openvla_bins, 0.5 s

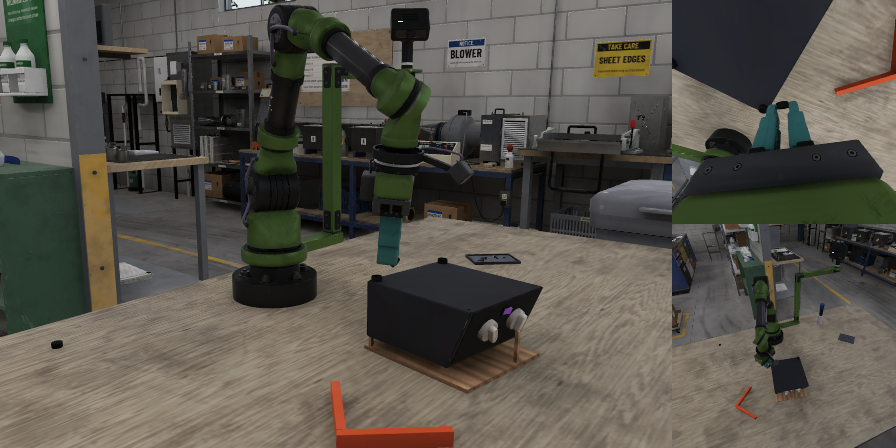R 75 41 844, -6 94 33, -16 31 -94, 16. Camera 378, 0 -98 -20

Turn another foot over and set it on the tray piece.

179 128 126 109 108 62 37
